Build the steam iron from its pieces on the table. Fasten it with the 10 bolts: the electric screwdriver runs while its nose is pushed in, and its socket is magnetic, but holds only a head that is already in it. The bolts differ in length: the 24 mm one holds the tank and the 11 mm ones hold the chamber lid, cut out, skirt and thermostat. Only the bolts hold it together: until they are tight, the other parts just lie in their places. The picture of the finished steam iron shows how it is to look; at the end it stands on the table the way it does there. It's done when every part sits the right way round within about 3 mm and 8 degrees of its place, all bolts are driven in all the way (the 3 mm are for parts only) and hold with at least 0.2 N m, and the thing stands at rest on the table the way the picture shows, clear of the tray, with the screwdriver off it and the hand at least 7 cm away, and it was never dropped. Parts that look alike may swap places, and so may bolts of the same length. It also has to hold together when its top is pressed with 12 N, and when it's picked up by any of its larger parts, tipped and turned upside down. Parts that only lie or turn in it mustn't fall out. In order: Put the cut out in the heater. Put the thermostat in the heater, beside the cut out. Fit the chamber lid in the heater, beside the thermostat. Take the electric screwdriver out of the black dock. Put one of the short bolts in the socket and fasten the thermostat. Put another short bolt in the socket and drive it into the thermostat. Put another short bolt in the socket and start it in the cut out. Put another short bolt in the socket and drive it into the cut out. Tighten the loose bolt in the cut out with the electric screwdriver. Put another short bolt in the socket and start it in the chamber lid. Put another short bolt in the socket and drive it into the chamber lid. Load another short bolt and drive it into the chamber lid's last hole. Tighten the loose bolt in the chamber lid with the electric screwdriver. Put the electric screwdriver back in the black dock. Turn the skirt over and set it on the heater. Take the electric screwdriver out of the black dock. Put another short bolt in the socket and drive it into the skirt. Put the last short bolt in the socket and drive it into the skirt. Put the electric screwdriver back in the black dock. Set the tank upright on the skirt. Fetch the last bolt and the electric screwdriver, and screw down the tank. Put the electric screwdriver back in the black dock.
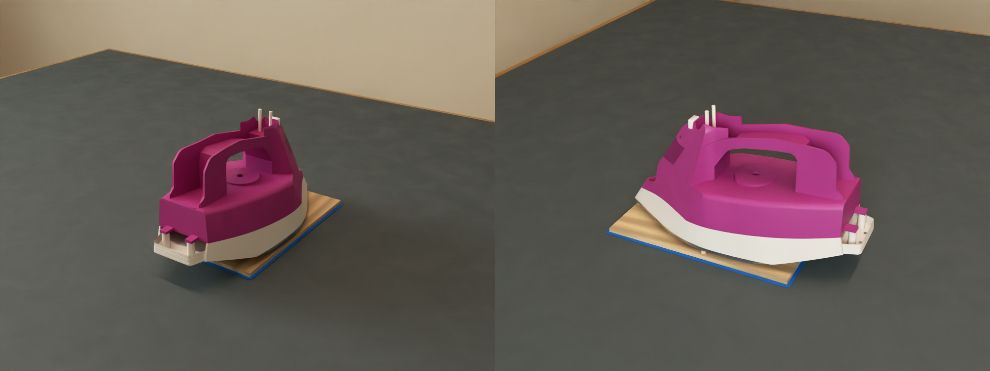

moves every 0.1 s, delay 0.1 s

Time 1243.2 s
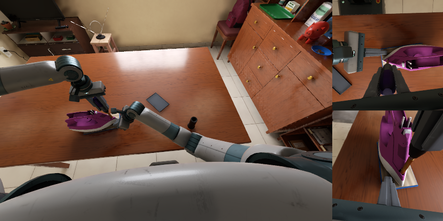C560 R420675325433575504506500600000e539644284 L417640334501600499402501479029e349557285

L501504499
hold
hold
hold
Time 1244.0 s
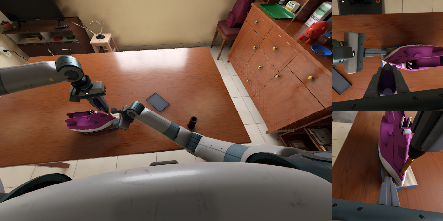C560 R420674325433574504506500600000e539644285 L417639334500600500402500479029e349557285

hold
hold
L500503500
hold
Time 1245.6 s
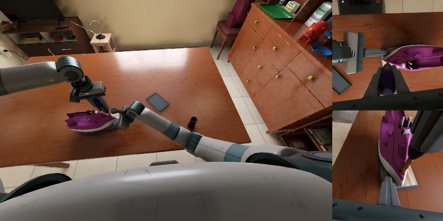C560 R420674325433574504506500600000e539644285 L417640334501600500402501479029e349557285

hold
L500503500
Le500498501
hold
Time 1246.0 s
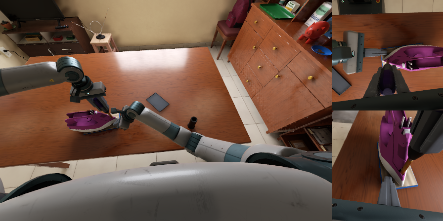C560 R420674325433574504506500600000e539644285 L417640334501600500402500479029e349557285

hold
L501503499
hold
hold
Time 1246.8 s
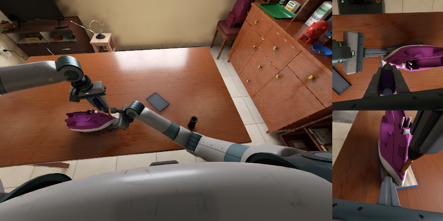C560 R420674325433574504506500600000e539643285 L417640334501600500402500479029e349555285

hold
hold
hold
hold
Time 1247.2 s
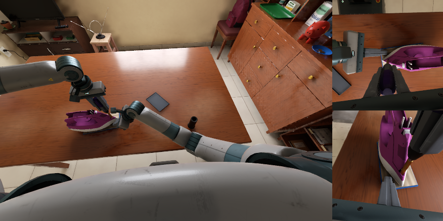C560 R420674325433574504506500600000e539643285 L417640334501600500402500479029e349555285

hold
hold
hold
hold
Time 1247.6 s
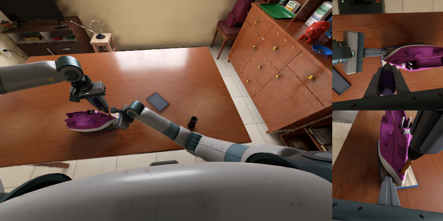C560 R420674325433574504506500600000e539643285 L417640334501600500402500479029e349555285

hold
hold
L500500499
L500496499
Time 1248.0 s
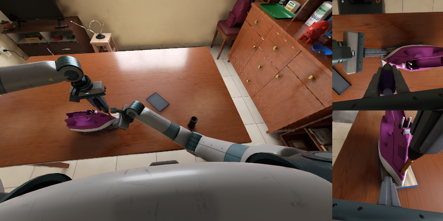C560 R420674325433574504506500600000e539643285 L417640334501600500402500479029e349555285

L500493499
L501492499
L501489500
L501486500
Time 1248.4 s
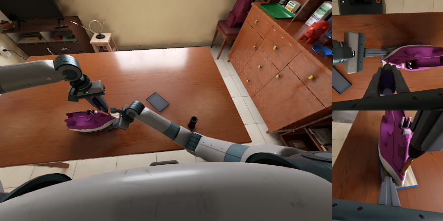C560 R421674324433575504506500600000e539643285 L417638334501600500402501479029e349555284

L501487500
L500488499
L500488500
L500488500
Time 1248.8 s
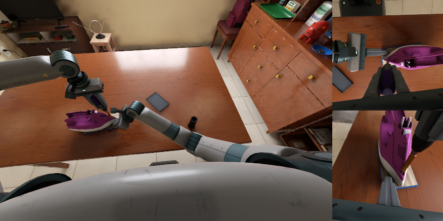C560 R421674325433574504506500600000e539643285 L417634334501600499402501479029e349553285

L501486500
L501486499
L501489499
hold
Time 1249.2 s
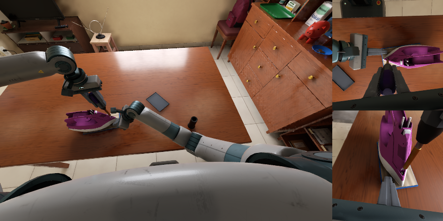C560 R421674325433574504506500600000e539643285 L417630334501600500402501479029e349552284

hold
hold
hold
hold
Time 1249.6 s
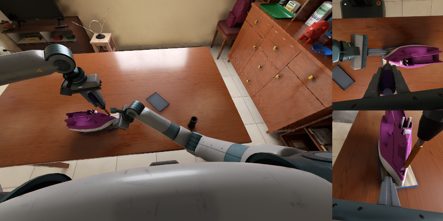C560 R421674325433575504506500600000e539643285 L417629334501600499402501479029e349551284

hold
hold
hold
hold
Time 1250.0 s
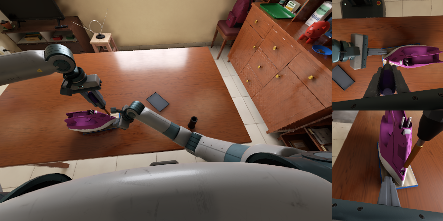C560 R421674325433575504506500600000e539643285 L417629334501600499402501479029e349551284

hold
hold
hold
hold
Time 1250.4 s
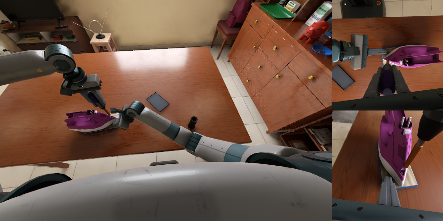C560 R421674325433574504506500600000e539643285 L417629334501600499402501479029e349551284

hold
hold
hold
hold
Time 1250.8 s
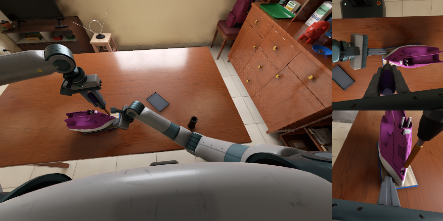C560 R421674325433574504506500600000e539643285 L417629334501600499402501479029e349551284

hold
hold
hold
hold
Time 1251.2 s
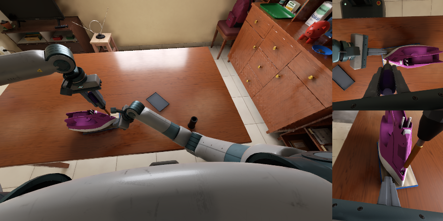C560 R421674325433574504506500600000e539643285 L417629334501600499402501479029e349551284

hold
hold
hold
hold
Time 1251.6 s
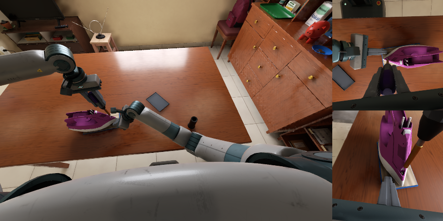C560 R421674325433574504506500600000e539643285 L417629334501600499402501479029e349551284

hold
hold
hold
hold
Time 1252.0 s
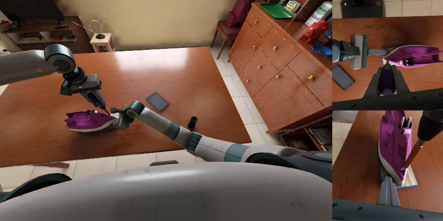C560 R421674325433574504506500600000e539643285 L417629334501600499402501479029e349551284

hold
hold
hold
hold
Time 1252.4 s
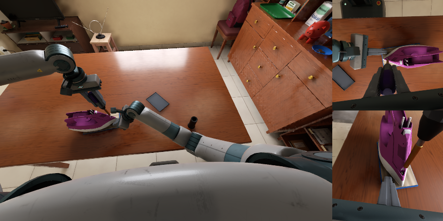C560 R421674325433574504506500600000e539643285 L417629334501600499402501479029e349551284

hold
hold
hold
hold
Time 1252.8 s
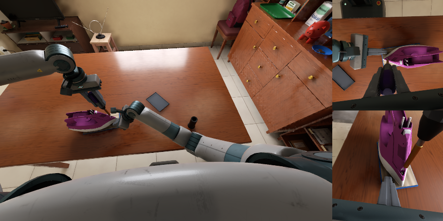C560 R421674325433574504506500600000e539643285 L417629334501600499402501479029e349551284

hold
hold
hold
hold
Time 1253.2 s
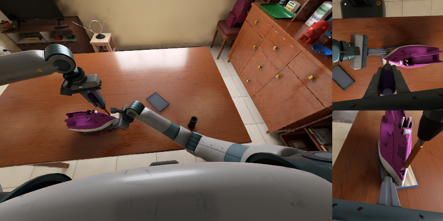C560 R421674325433574504506500600000e539643285 L417629334501600499402501479029e349551284

hold
hold
hold
hold
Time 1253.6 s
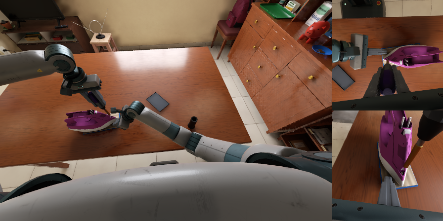C560 R421674325433574504506500600000e539643285 L417629334501600499402501479029e349551284

hold
hold
hold
hold
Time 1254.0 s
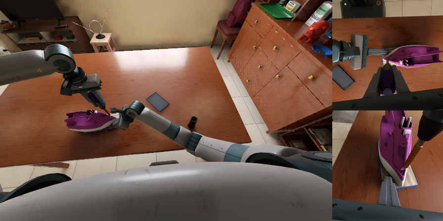C560 R421674325433574504506500600000e539643285 L417629334501600499402501479029e349551284

hold
hold
hold
hold
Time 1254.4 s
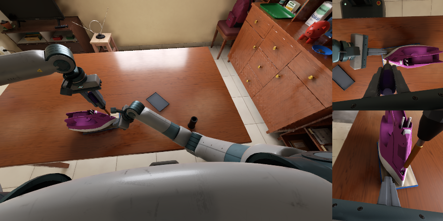C560 R421674325433574504506500600000e539643285 L417629334501600499402501479029e349551284

hold
hold
hold
hold
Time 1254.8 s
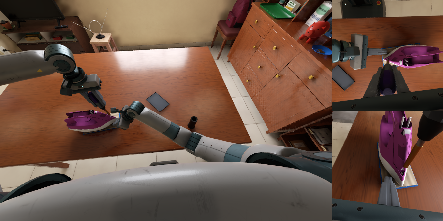C560 R421674325433574504506500600000e539643285 L417629334501600499402501479029e349551284

hold
hold
hold
hold
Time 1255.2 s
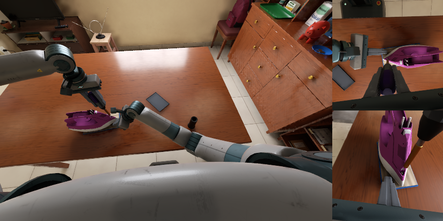C560 R421674325433574504506500600000e539643285 L417629334501600499402501479029e349551284

hold
hold
hold
hold
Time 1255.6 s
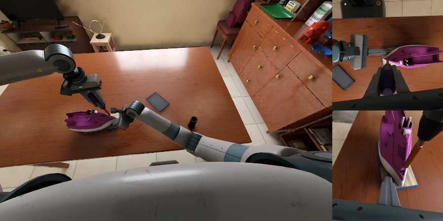C560 R421674325433574504506500600000e539643285 L417629334501600499402501479029e349551284

hold
hold
hold
hold
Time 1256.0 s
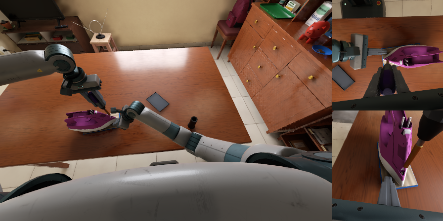C560 R421674325433574504506500600000e539643285 L417629334501600499402501479029e349551284

hold
hold
hold
hold
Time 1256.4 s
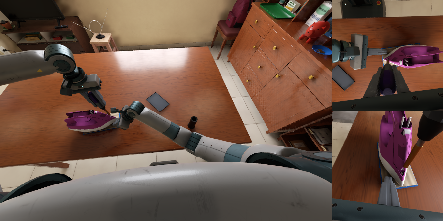C560 R421674325433574504506500600000e539643285 L417629334501600499402501479029e349551284

hold
hold
hold
hold
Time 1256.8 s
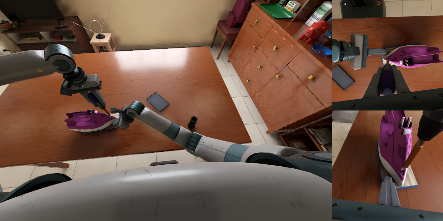C560 R421674325433574504506500600000e539643285 L417629334501600499402501479029e349551284

hold
hold
hold
hold
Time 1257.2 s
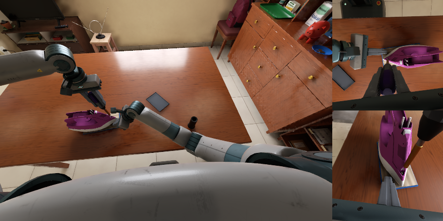C560 R421674325433574504506500600000e539643285 L417629334501600499402501479029e349551284

hold
hold
hold
hold
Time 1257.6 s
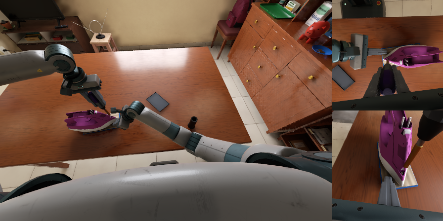C560 R421674325433574504506500600000e539643285 L417629334501600499402501479029e349551284

hold
hold
hold
hold
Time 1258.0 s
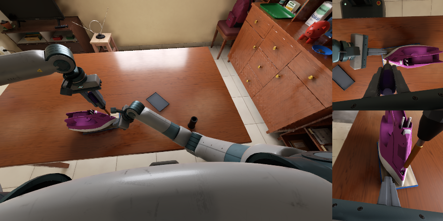C560 R421674325433574504506500600000e539643285 L417629334501600499402501479029e349551284

hold
hold
hold
hold
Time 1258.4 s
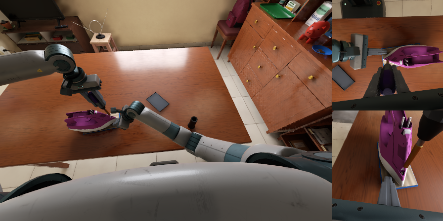C560 R421674325433574504506500600000e539643285 L417629334501600499402501479029e349551284

hold
hold
hold
hold
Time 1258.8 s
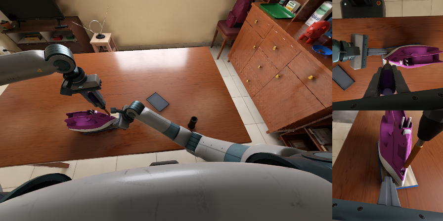C560 R421674325433574504506500600000e539643285 L417629334501600499402501479029e349551284

hold
hold
hold
hold
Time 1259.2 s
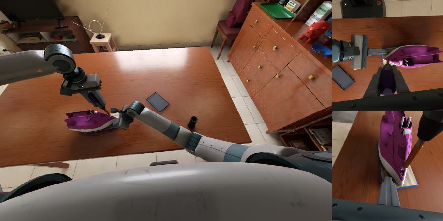C560 R421674325433574504506500600000e539643285 L417629334501600499402501479029e349551284

hold
hold
hold
hold
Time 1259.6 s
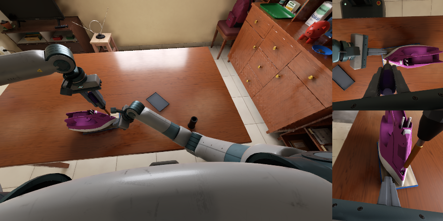C560 R421674325433574504506500600000e539643285 L417629334501600499402501479029e349551284

hold
hold
hold
hold
